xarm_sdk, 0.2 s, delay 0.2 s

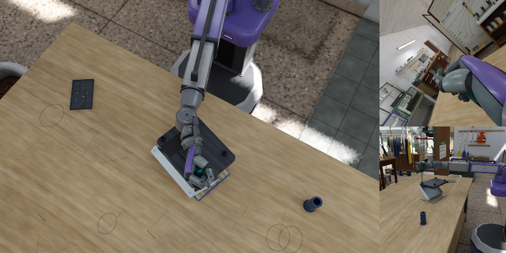R 801 406 348, 13 99 1, 99 -13 1, 0, tips 37 65 101, 19 32 74, 6 28 74, -8 25 70, -21 28 72. Base. Camera 1023 477 1300, -33 -22 -92, -53 85 -2
arm.set_servo_cartesian([800.8, 405.8, 348.1, 29.0, -89.1, -126.5])
arm.set_gripper_position(0)
arm.move_thumb(37.1, 65.2, 101.2)
arm.move_index(18.5, 31.6, 73.8)
arm.move_middle(5.7, 28.4, 73.9)
arm.move_ring(-8.4, 25.5, 70.0)
arm.move_little(-21.4, 27.9, 72.0)
base.move(0.0, 0.0, 0.0)

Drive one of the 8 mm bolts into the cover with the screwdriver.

arm.set_servo_cartesian([803.5, 377.0, 362.8, 54.6, -88.6, -154.1])
arm.move_thumb(34.0, 66.4, 100.5)
arm.move_index(18.6, 31.4, 73.3)
arm.move_middle(5.8, 27.9, 72.0)
arm.move_ring(-9.3, 28.5, 52.9)
arm.move_little(-18.0, 26.9, 47.0)
base.move(0.1, 0.0, 0.0)
